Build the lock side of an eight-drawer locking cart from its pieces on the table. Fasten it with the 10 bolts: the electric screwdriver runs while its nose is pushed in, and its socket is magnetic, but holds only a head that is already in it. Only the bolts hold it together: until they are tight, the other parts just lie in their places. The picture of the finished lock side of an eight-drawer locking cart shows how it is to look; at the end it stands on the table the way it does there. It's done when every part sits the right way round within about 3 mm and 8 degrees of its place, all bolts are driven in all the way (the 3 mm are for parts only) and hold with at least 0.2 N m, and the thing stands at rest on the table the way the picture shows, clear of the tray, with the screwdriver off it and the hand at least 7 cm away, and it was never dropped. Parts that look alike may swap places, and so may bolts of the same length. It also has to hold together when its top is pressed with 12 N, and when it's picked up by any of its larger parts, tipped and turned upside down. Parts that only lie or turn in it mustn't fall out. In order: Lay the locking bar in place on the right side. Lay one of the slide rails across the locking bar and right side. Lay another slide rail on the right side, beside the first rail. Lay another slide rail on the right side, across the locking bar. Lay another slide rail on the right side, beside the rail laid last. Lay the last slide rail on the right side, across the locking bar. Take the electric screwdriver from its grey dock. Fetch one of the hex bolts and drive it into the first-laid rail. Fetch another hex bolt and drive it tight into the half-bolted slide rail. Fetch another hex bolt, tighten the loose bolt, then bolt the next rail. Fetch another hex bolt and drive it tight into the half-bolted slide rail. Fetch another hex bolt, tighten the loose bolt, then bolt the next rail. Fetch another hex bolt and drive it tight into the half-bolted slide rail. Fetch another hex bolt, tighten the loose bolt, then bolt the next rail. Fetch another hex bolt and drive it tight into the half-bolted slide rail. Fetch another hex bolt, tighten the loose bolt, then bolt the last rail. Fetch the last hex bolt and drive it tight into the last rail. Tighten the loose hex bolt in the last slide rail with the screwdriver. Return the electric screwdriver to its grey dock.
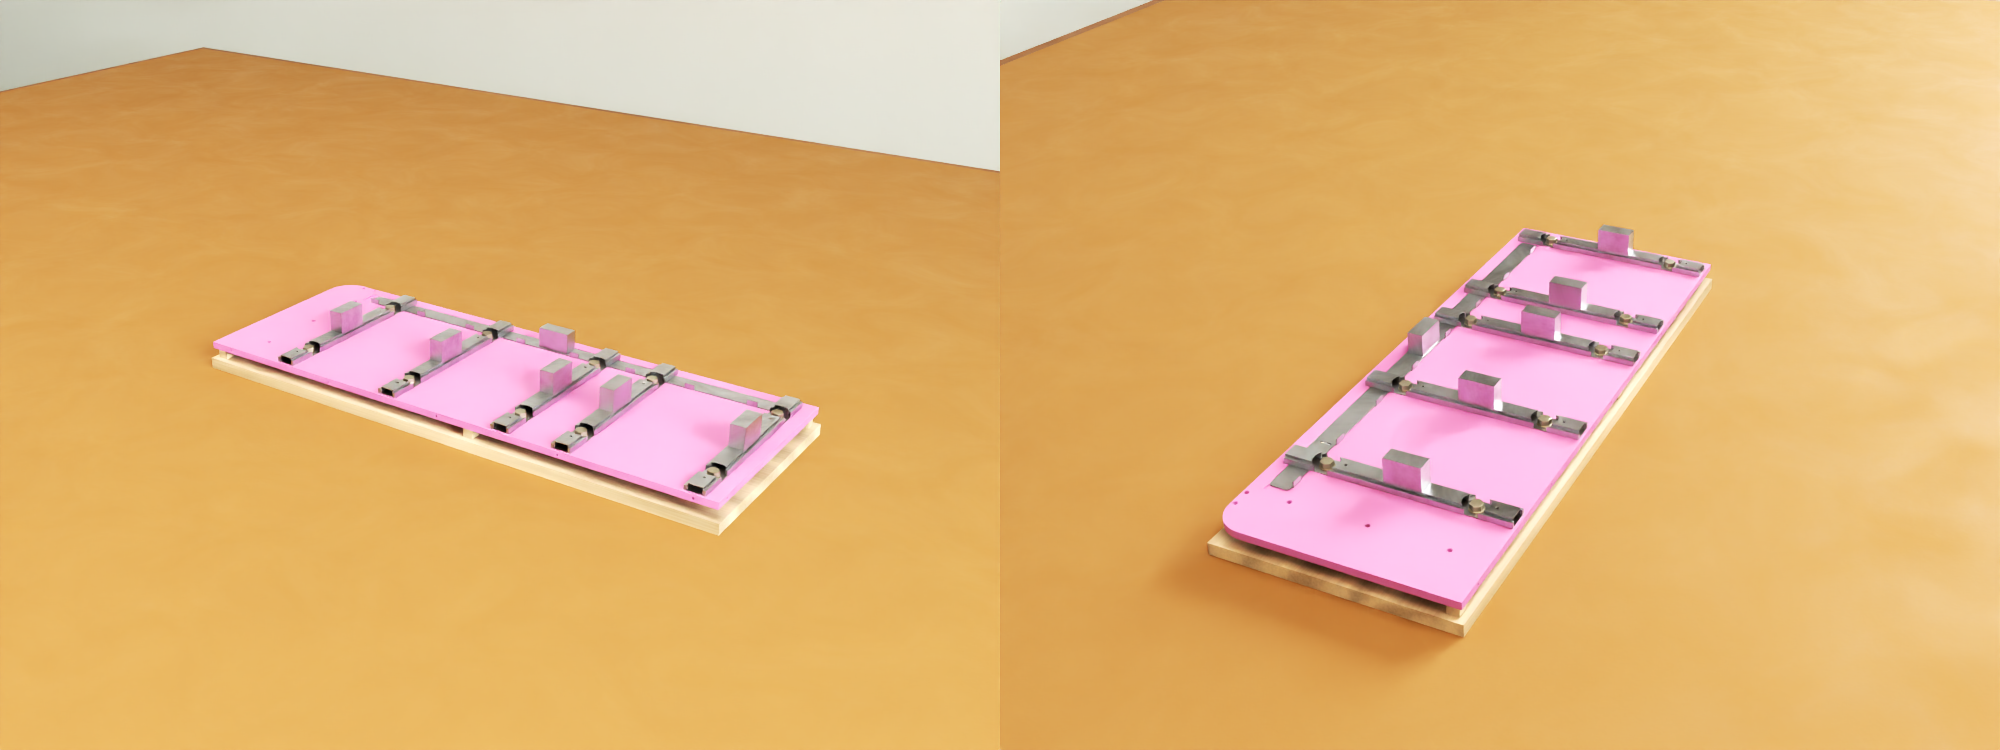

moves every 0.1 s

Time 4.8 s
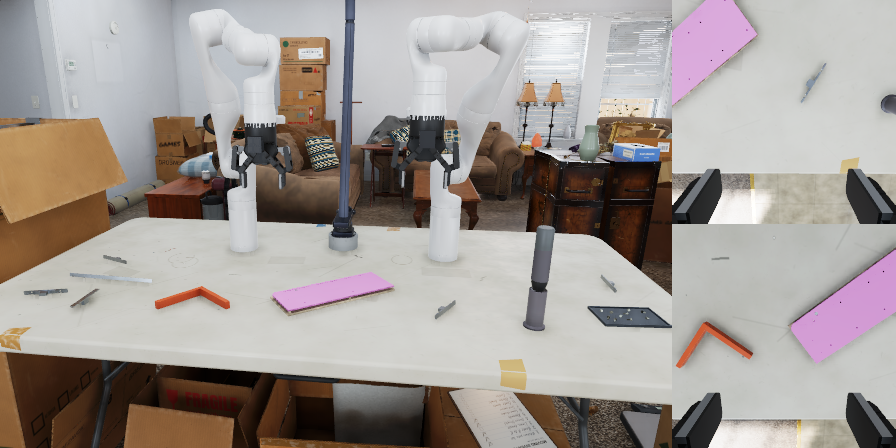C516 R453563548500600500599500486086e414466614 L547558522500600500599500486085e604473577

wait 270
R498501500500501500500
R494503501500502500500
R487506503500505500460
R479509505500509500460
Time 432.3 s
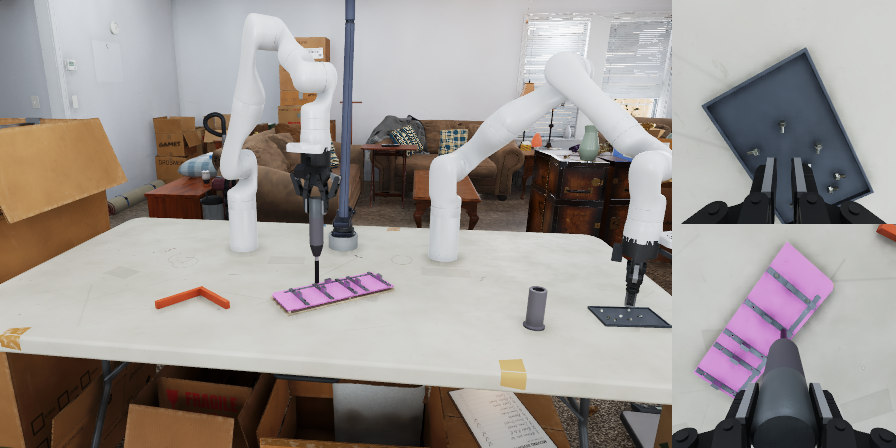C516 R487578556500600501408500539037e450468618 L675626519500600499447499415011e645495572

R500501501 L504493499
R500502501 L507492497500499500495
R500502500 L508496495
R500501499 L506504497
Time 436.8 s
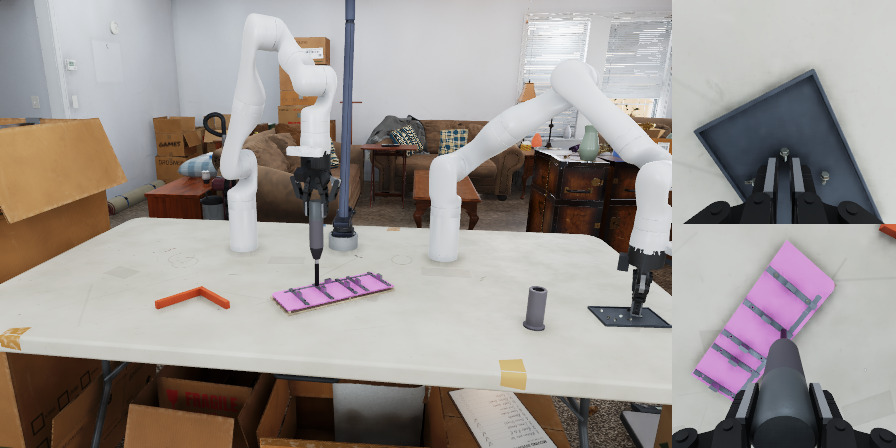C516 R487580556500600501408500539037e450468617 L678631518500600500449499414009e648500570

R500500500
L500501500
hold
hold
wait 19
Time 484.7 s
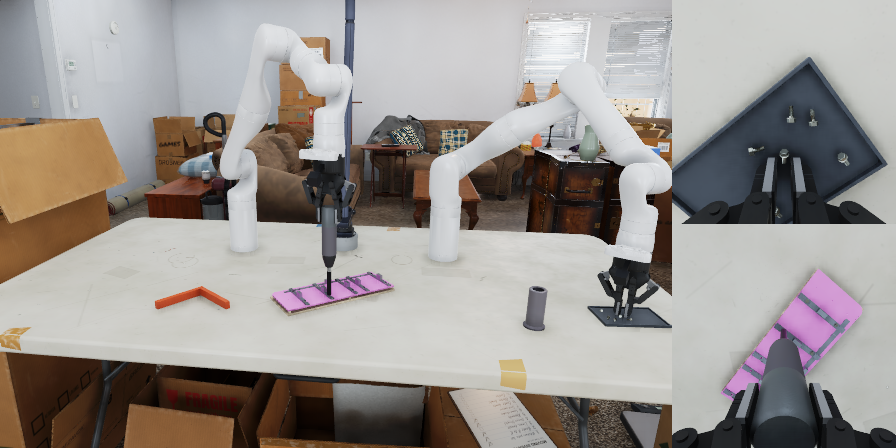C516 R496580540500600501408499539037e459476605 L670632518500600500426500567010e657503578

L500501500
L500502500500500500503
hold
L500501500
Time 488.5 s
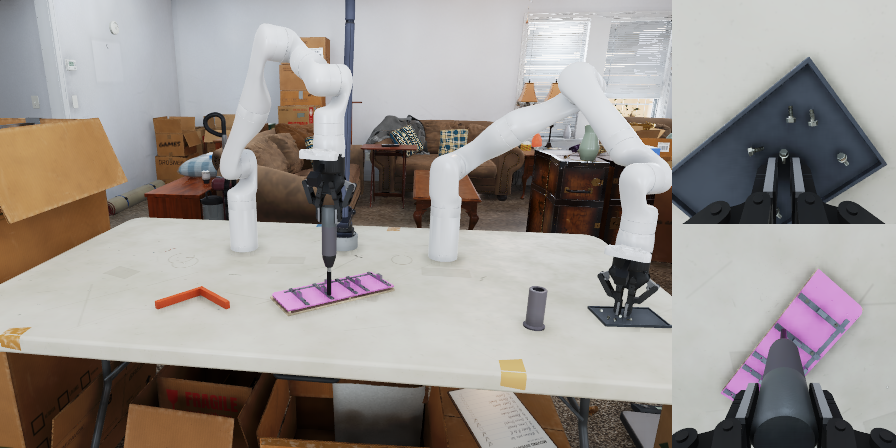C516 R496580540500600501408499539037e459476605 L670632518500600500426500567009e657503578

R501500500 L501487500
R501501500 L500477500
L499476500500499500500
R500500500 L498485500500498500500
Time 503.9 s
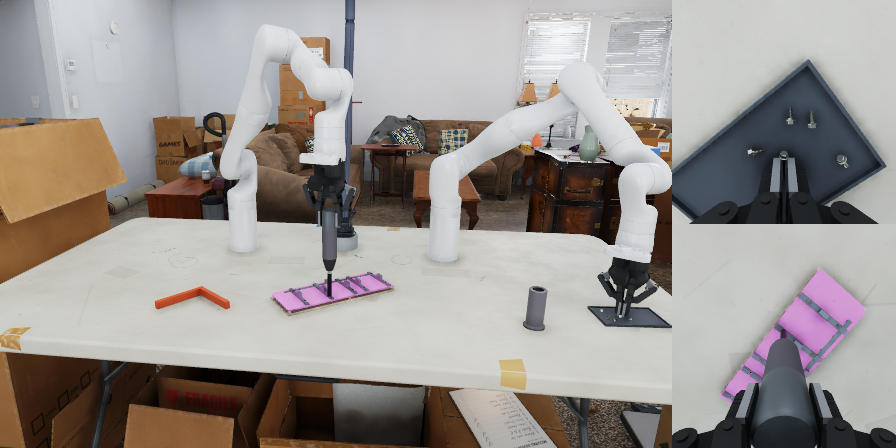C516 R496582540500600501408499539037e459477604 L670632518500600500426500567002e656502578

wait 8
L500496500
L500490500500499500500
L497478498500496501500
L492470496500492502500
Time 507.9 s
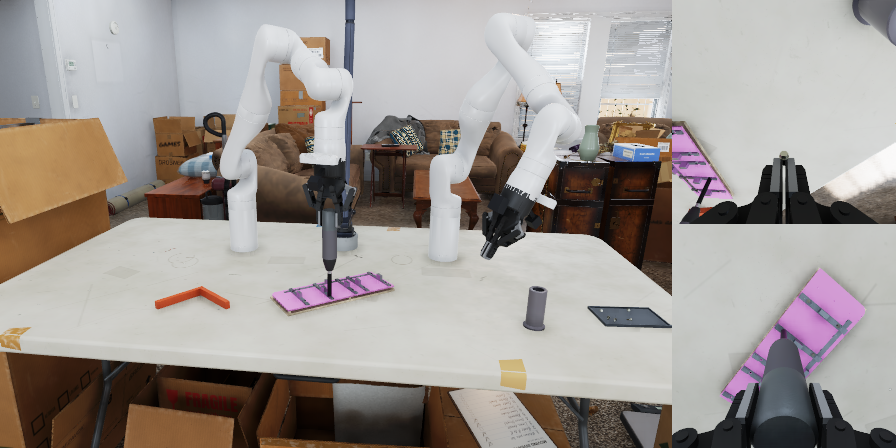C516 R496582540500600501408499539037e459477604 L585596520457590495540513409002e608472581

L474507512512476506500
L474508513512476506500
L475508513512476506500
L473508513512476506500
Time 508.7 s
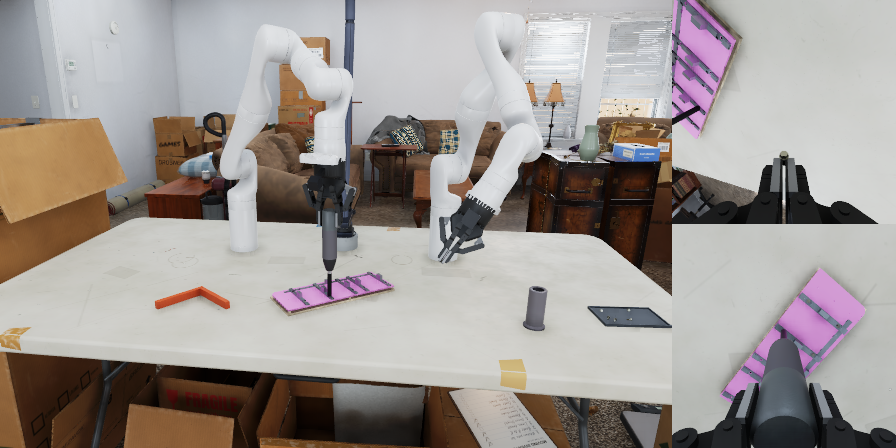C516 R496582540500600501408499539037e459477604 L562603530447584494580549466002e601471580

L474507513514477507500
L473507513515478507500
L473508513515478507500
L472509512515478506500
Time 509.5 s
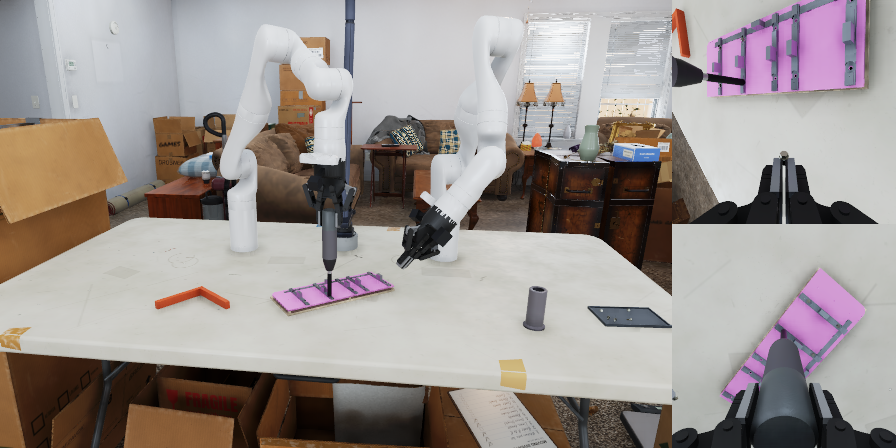C516 R496582540500600501408499539037e459477604 L539609540436576493567560543002e598474572

L473508512517479507500
L474508513517480507500
L474508514518480507500
L474507513518480507500
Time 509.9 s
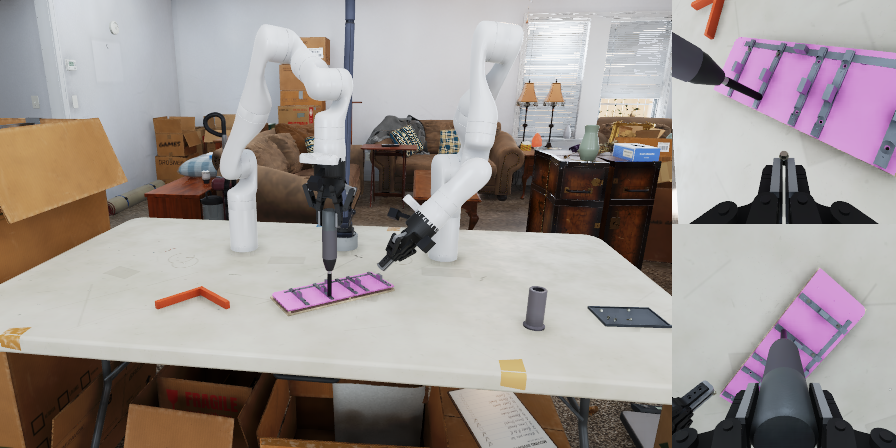C516 R496582540500600501408499539037e459477604 L527612546431572493544550575002e596478566

L473508512518481507500
L472508512518481507500
L472508512519481507500
L472507514519482507500
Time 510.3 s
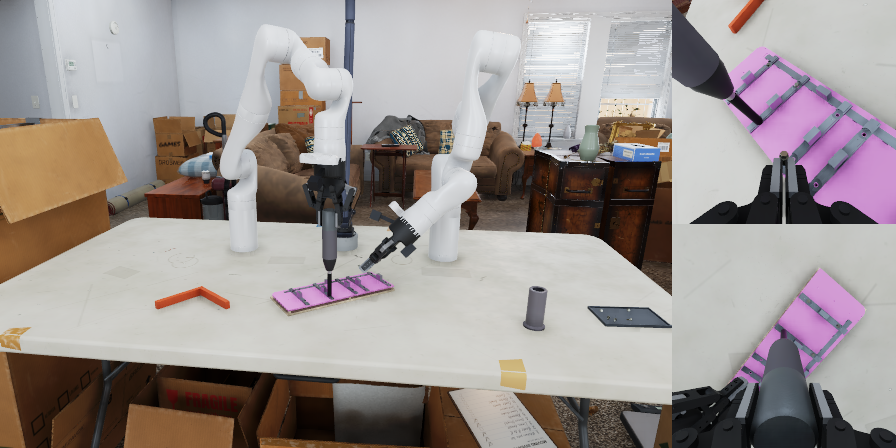C516 R496582540500600501408499539037e459477604 L516616551426567492516529594002e591485557

L473508513519482507500
L472510512519483507500
L473513509516485507500
L476514507513489505500
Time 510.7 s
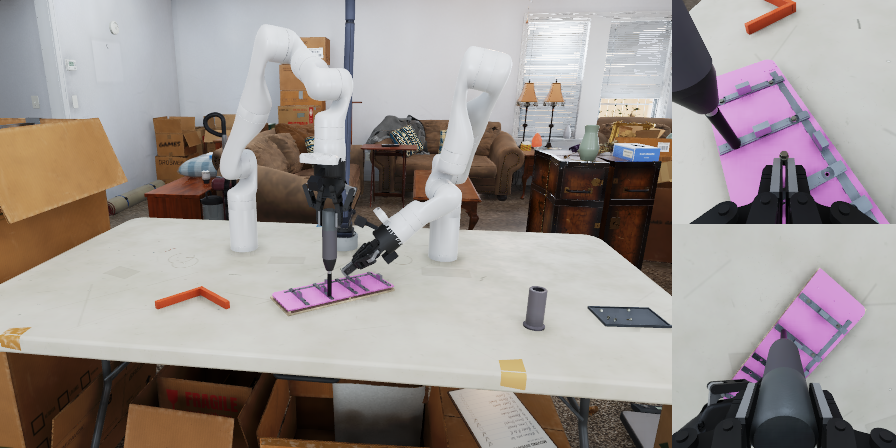C516 R496582540500600501408499539037e459477604 L505621555422562492493504600002e584494546

L481515503507494503500
L484516500
L489515499500499500500
L494511499
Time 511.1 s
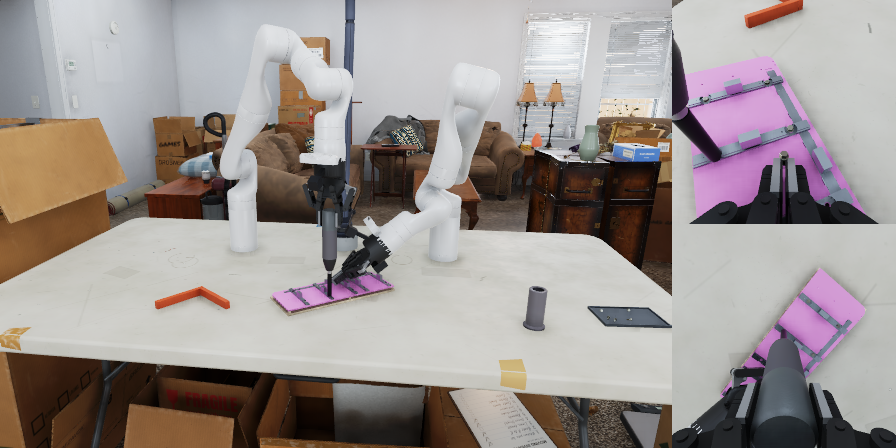C516 R496582540500600501408499539037e459477604 L499627556421561491489499599002e576504539

L498508499
L499507501
hold
hold
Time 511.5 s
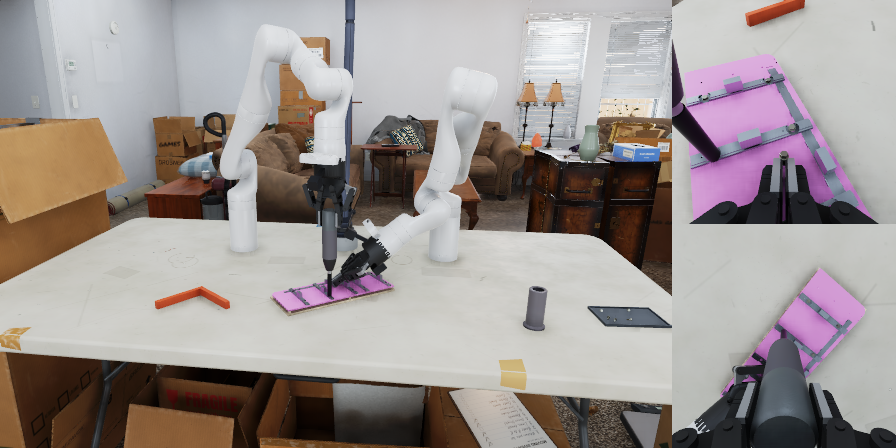C516 R496582540500600501408499539037e459477604 L499628555421561491488500599002e574506538

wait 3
R500502500
R500499500
R500495500
R500492500
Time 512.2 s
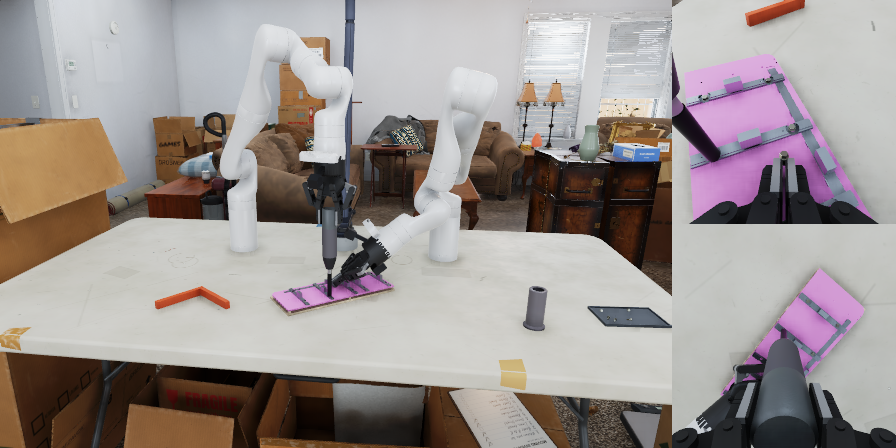C516 R496581540500600501408499539037e459477605 L499628555421561491488500599002e574506538

R499486502
R497477506
R492478516
R485489530
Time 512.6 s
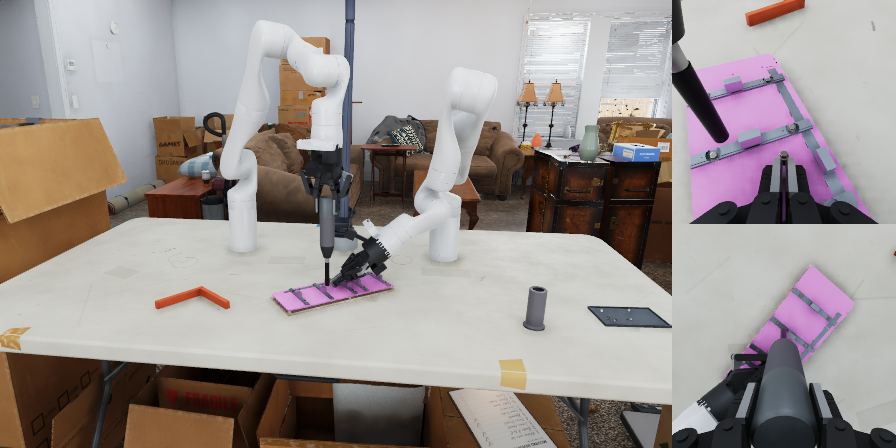C516 R494575545500600501408499539037e456474609 L499628555421561491488500599002e574506538

R481499535
R482504530
R488507520
R495509510
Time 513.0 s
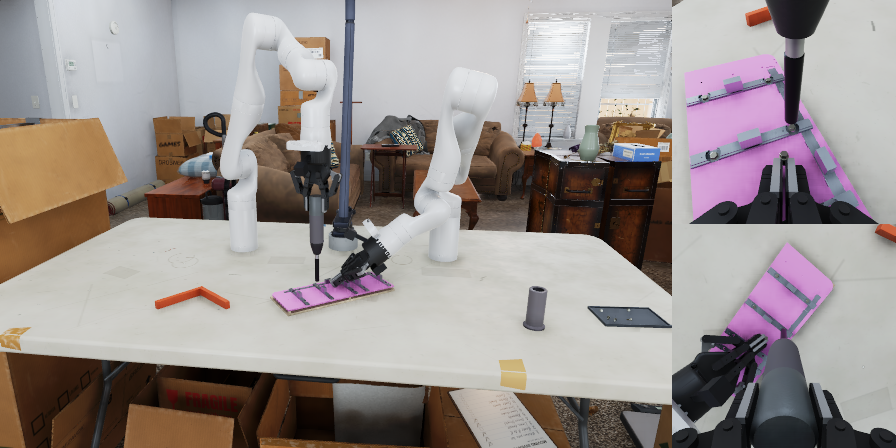C516 R488577556500600501408500539037e449468618 L499628555421561491488500599002e574506538

R500506502
hold
hold
hold
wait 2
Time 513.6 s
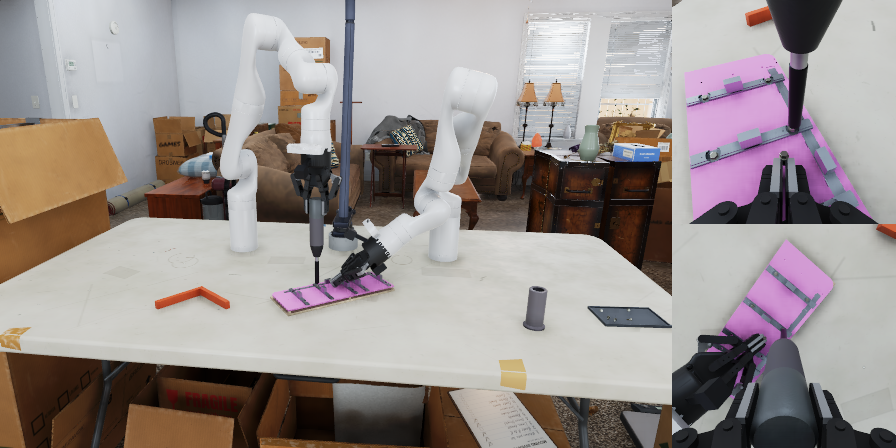C516 R488579556500600501408499539037e450468618 L499628555421561491488500599002e574506538

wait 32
R500499500
R500500499
R500501499
R500502499
R500501499
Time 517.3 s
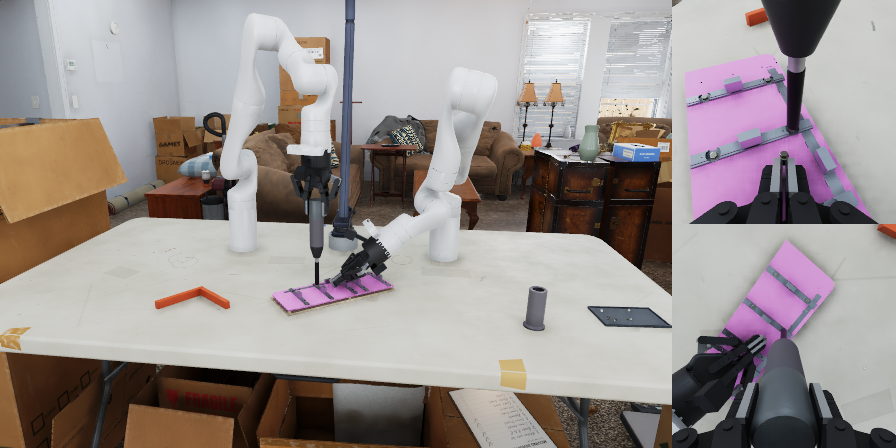C516 R488579556500600501408499539037e450468617 L499628555421561491488500599002e574506538

R500501500
R500501500
hold
hold
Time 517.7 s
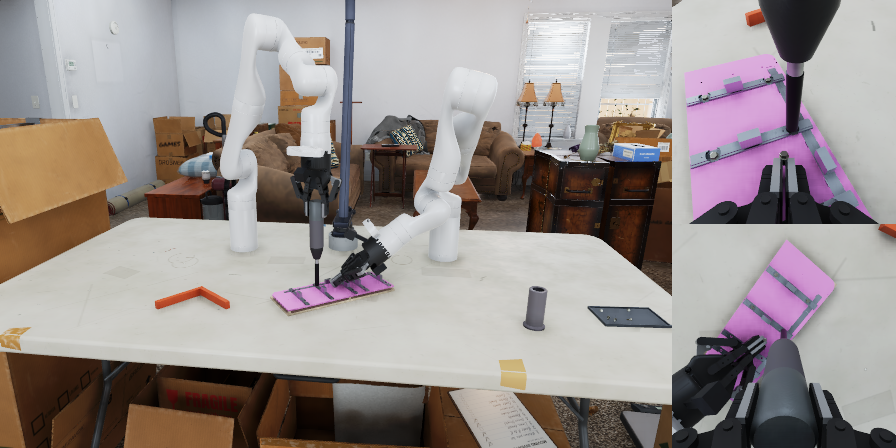C516 R488580556500600501408499539037e450468617 L499628555421561491488500599002e574506538

hold
hold
hold
hold
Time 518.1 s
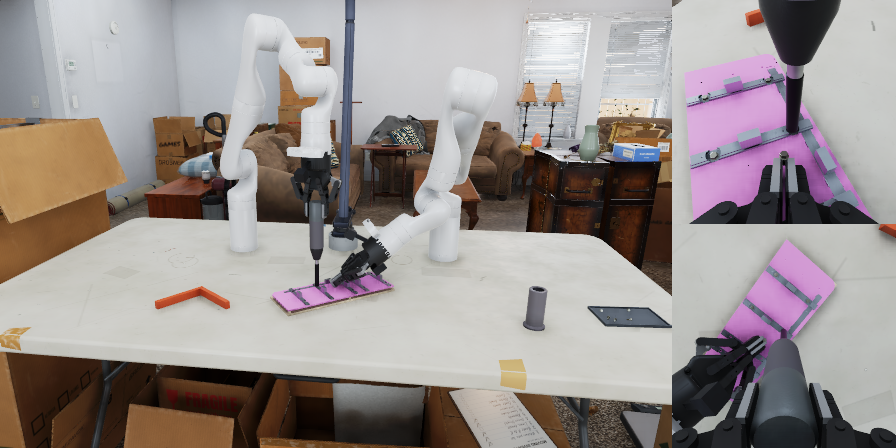C516 R488581556500600501408499539037e450469617 L499628555421561491488500599002e574506538

hold
hold
hold
hold
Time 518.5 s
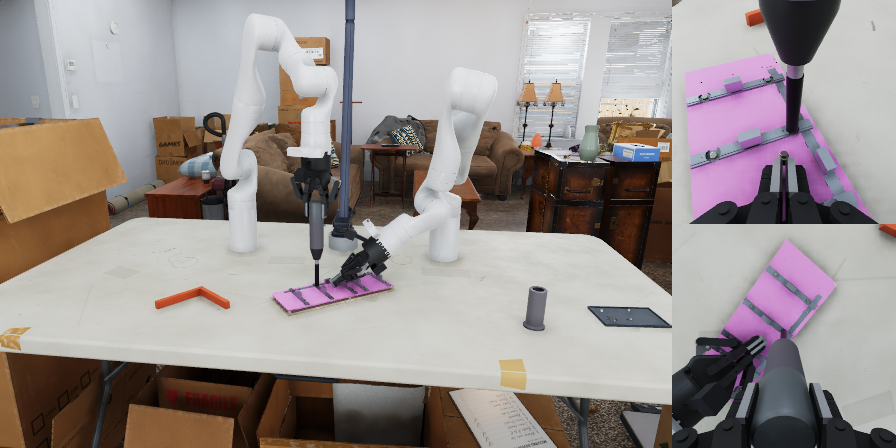C516 R488581556500600501408499539037e450469617 L499628555421561491488500599002e574506538

hold
hold
hold
hold
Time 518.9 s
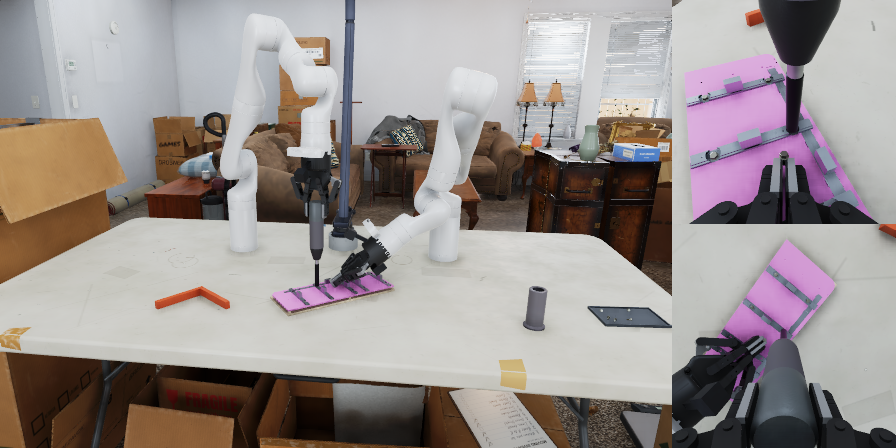C516 R488581556500600501408499539037e450469617 L499628555421561491488500599002e574506538

hold
hold
hold
hold
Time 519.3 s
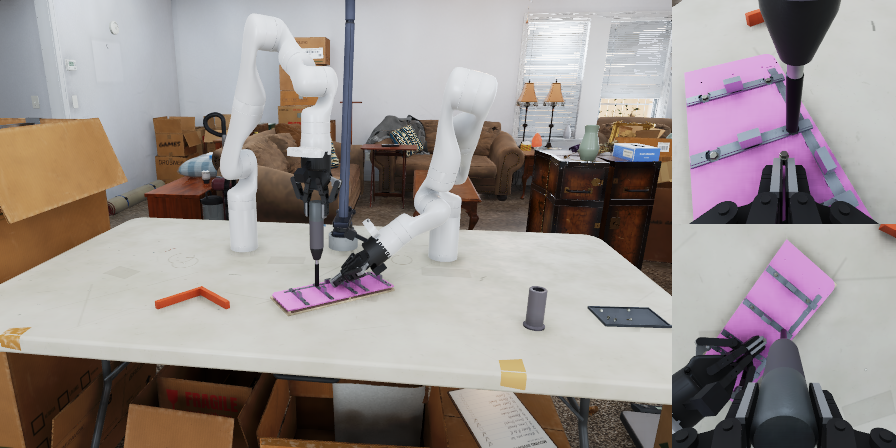C516 R488581556500600501408499539037e450469617 L499628555421561491488500599002e574506538

hold
hold
hold
hold
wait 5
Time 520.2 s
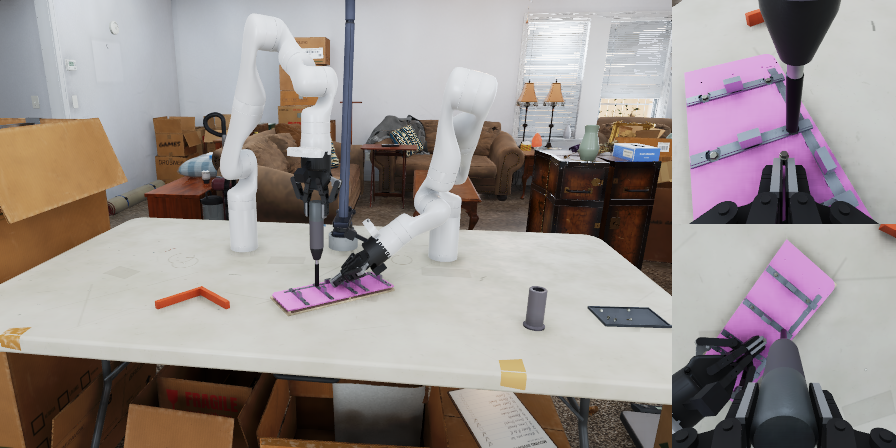C516 R488581556500600501408499539037e450469617 L499628555421561491488500599002e574506538

hold
hold
hold
hold
R500500500
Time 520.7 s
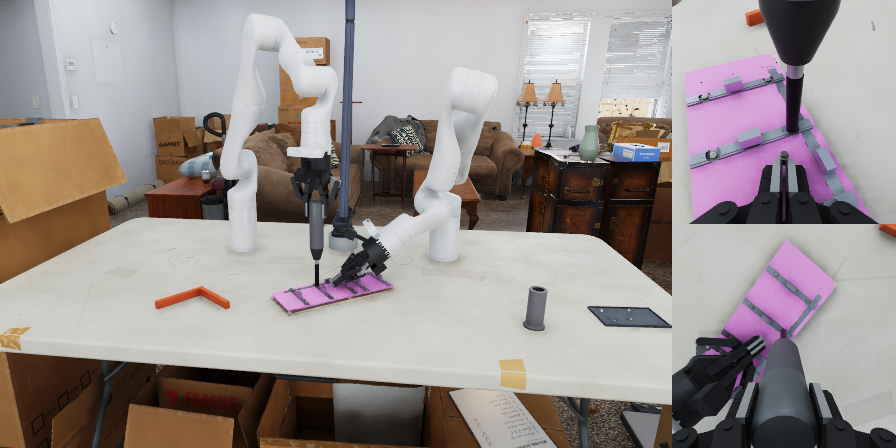C516 R488581556500600501408499539037e450469617 L499628555421561491488500599002e574506538

R500502500
R500503500
R500505500
R500506500
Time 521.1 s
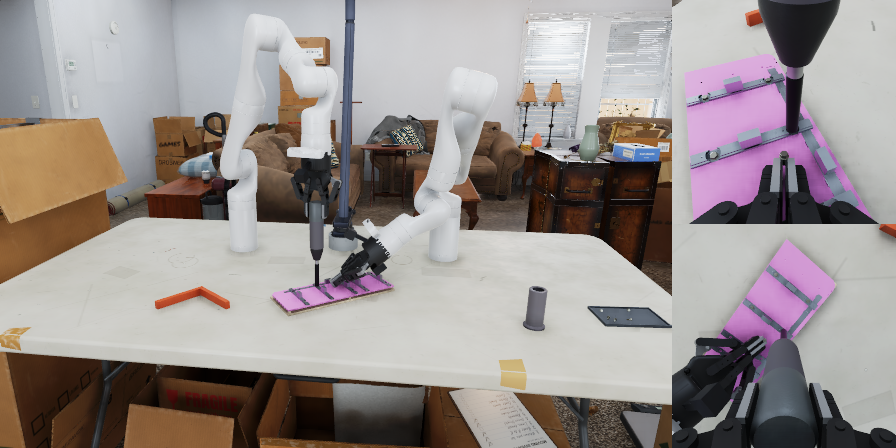C516 R488581556500600501408499539037e451469617 L499628555421561491488500599002e574506538

R500506500
hold
R500505501
hold
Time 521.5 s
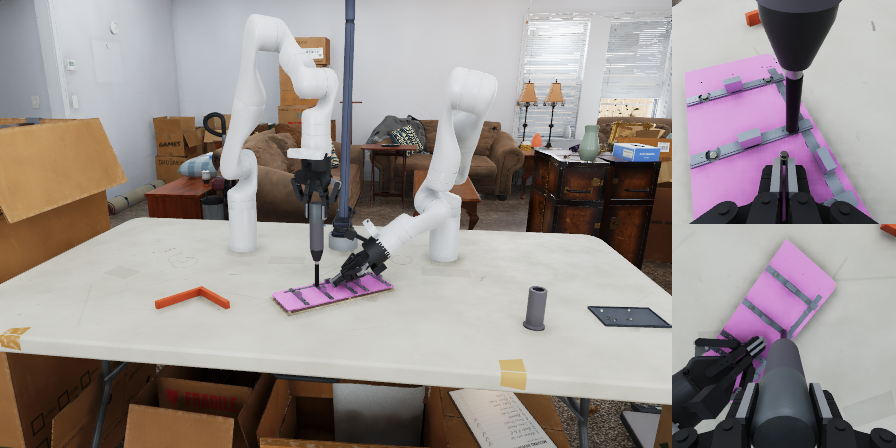C516 R488581556500600502408499539037e451469616 L499628555421561491488500599002e574506538

hold
R500504501
R500505501
hold
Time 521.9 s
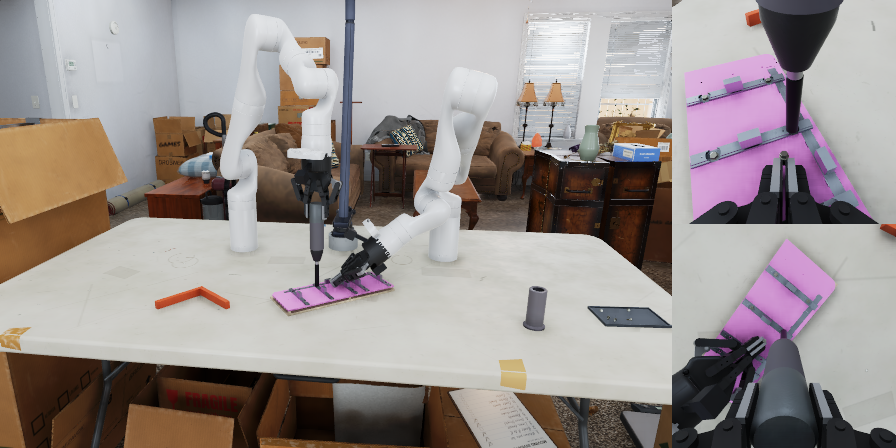C516 R488582556499600501408499539037e451469617 L499628555421561491488500599002e574506538

hold
hold
hold
hold
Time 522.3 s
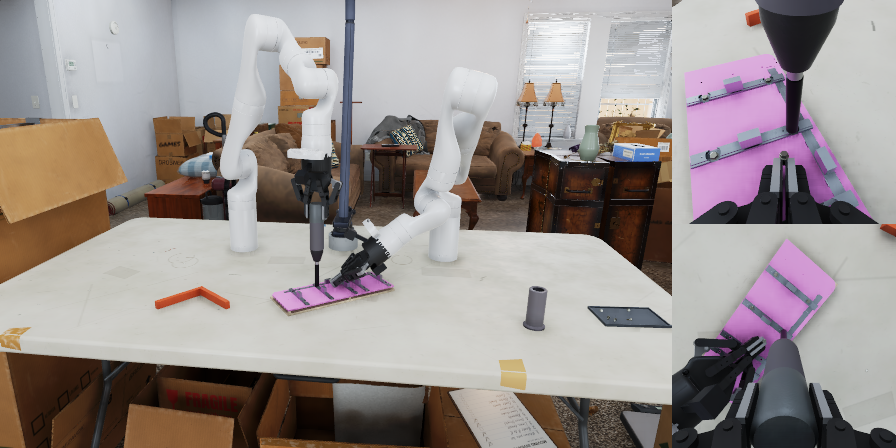C516 R488582556499600501408499539037e451469616 L499628555421561491488500599002e574506538

hold
R500505501
hold
hold
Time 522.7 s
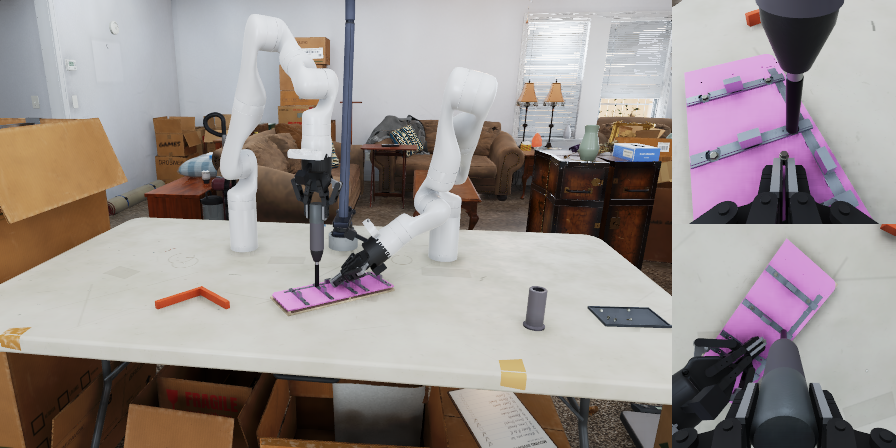C516 R488582556499600501408499539037e451469617 L499628555421561491488500599002e574506538

hold
hold
hold
hold
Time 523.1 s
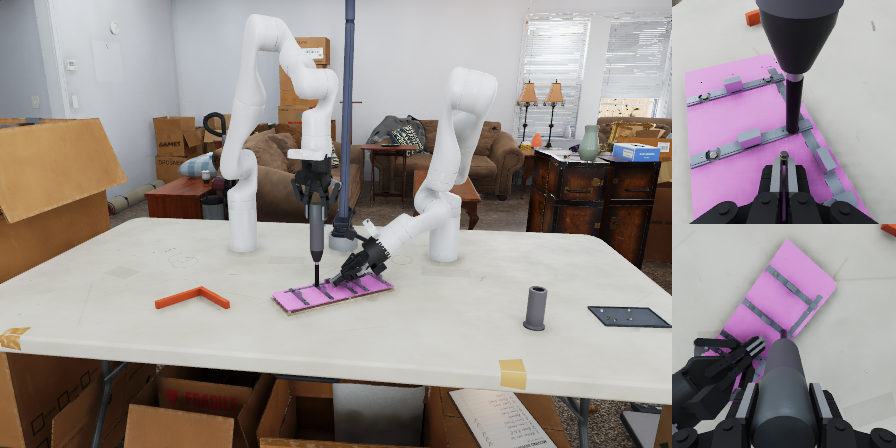C516 R488582556499600501408499539037e451469617 L499628555421561491488500599002e574506538

hold
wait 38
R500502500
R500498500
R500491500
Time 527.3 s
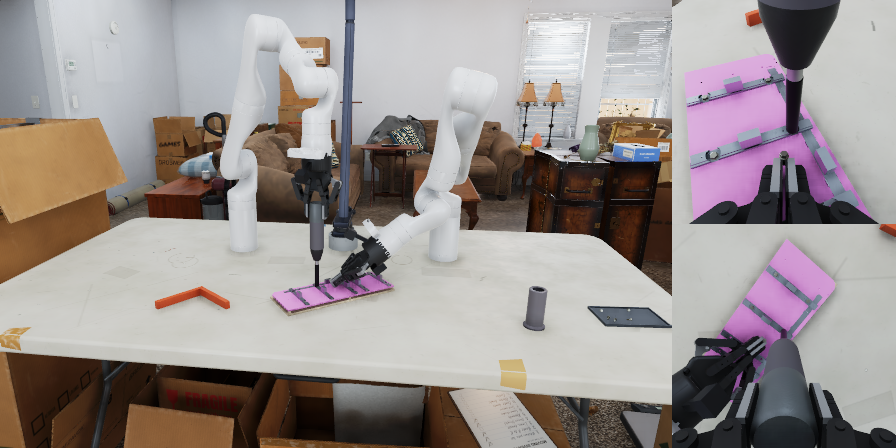C516 R488581556499600501408499539037e451469617 L499628555421561491488500599002e574506538

R500482501
R500468500 L500503501
R500459499 L500501501
R501455499 L500498501501500500500
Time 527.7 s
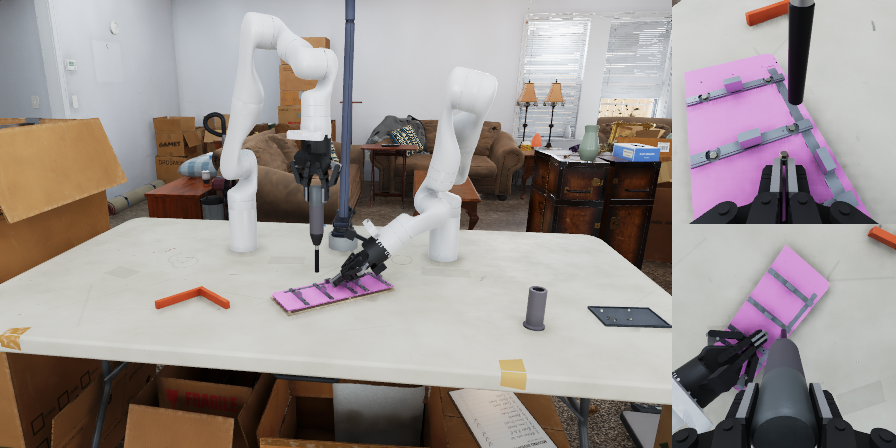C516 R488571556500600501408499539037e448467619 L498628555421561491488500599002e574506538

R505453499 L500495501500500502500
R513463501e504500505 L499489500499500506500
R522480503 L499485500499500510500
R522495503 L499481499498500515500
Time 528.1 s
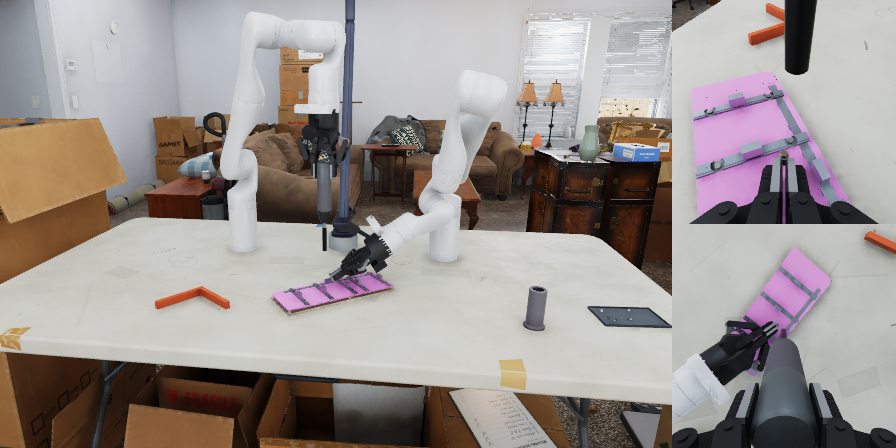C516 R493556557500600501408500539037e449467621 L498624556417555491488500599002e579508536

R515503502 L499478500498500519500
R507503501 L500478500498500520500
L500481500498500519500
L499486499498500514500
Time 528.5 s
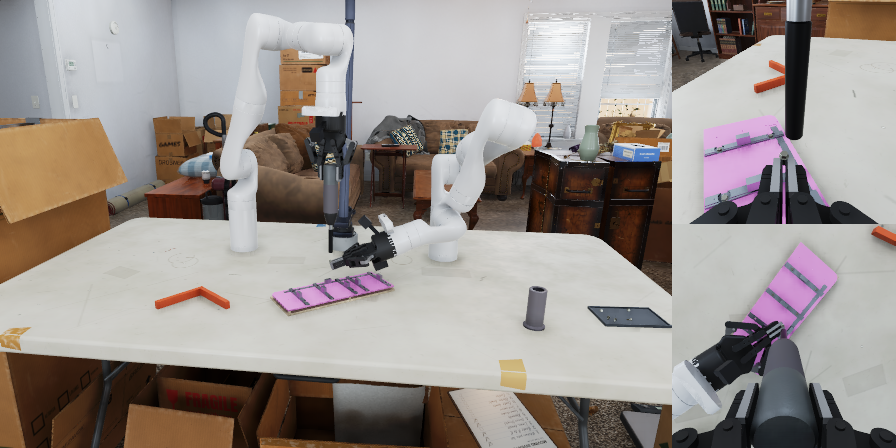C516 R497557557500600501408499539037e451468620 L498616556406533489488499599002e593523528

L499490500499500510500
hold
L500498500500500502500
hold
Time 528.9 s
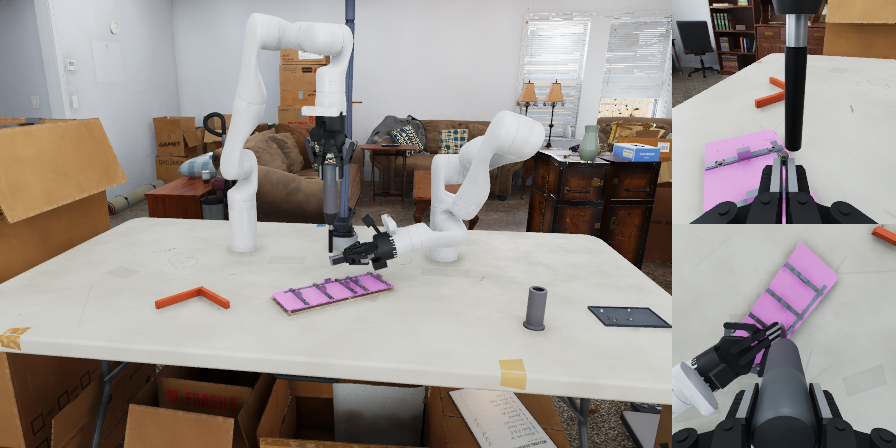C516 R497557557500600501408499539037e451468620 L498613556403524489489499599002e597529526

hold
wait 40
R500499499
R500501497500502500500
R500502495500504500500
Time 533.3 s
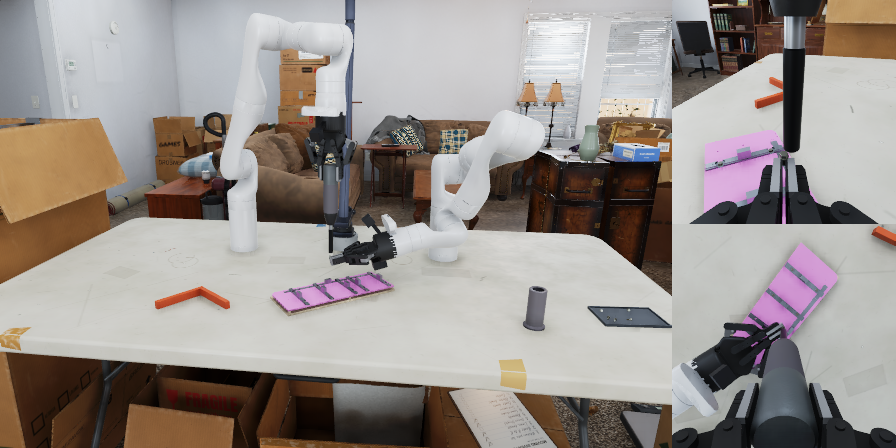C516 R497557557500600501408499540037e452468620 L498613556404524489489499599002e597529526

R499503496500504500500
R499502498499503500500
R500502500
R501501500500498500500
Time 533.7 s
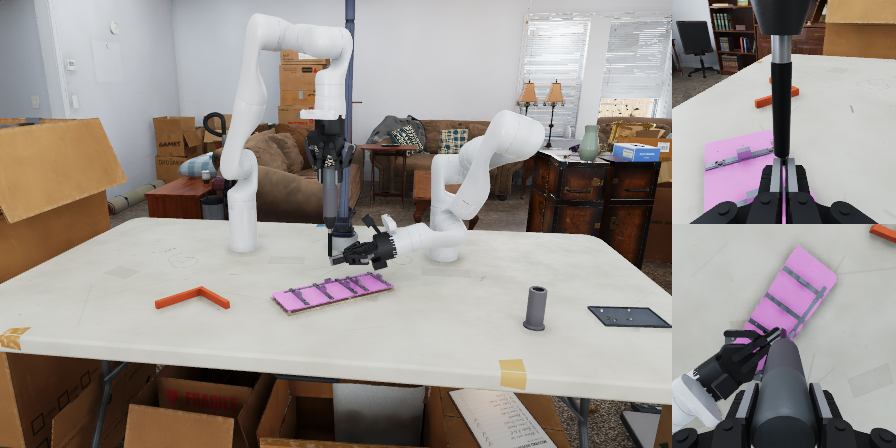C516 R497559555500600500410500544037e452468620 L498613556404524489489499599002e597529526

R500501500500493500500
R499501500500490500500 L500499500
R499500501500489500500
R500500501500488500500
